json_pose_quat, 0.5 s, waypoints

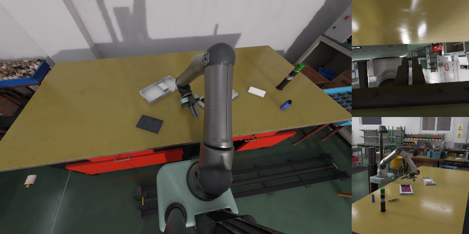R 378 -45 61, -86 -25 -44, 28 -96 0, 6. Base. Camera 3 138 644, 55 -9 -83, -16 -99 0
{"arm": {"position": [0.378, -0.045, 0.061], "rotation": [0.075, 0.841, 0.117, -0.524], "gripper": 0.006}, "base": [0.000, 0.000, 0.000]}

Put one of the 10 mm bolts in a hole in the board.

{"arm": {"rotation": [0.075, 0.841, 0.117, -0.523], "gripper": 0.000}, "base": [-0.001, -0.055, 0.002]}
